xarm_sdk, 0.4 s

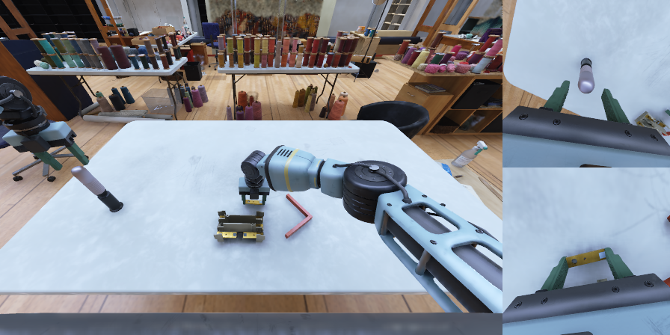R 558 -11 20, 0 0 -100, -2 -100 0, 67. L 545 551 248, 0 0 -100, 32 -95 0, 60. Base. Head 0 45. Camera 173 0 600, 71 0 -71, 0 -100 0
right.set_servo_cartesian([557.7, -11.2, 19.6, -179.8, 0.2, -1.2])
right.set_gripper_position(517)
left.set_servo_cartesian([544.5, 551.3, 247.7, 180.0, -0.1, 18.6])
left.set_gripper_position(467)
base.move(0.0, 0.0, 0.0)
head.move(0.0, 45.1)

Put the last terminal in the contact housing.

right.set_servo_cartesian([558.2, -11.5, 14.7, -179.8, 0.0, -1.2])
right.set_gripper_position(443)
left.set_servo_cartesian([544.4, 551.2, 247.7, 180.0, -0.1, 18.6])
base.move(0.0, 0.1, 0.0)
head.move(-0.1, 45.1)
